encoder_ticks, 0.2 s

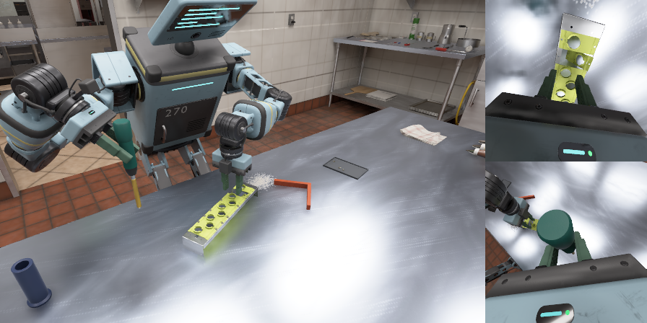R joints 82 58 -12 102 93 -92 -19, 545 -357 304, 47 55 -69, 76 -64 0, 29. L joints 109 -2 -79 71 75 -96 5, 523 -71 79, 0 0 -100, 92 39 0, 37. Torso joints 353. Base. Camera 1145 -492 601, -70 52 -49, 60 80 0
2983,2711,1916,3203,3111,1002,1836,29,3286,2024,1145,2861,2904,953,2102,37,353,0,0,2048

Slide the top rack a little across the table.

2983,2711,1917,3203,3112,1002,1836,0,3282,2022,1143,2857,2900,957,2106,33,353,0,0,2048
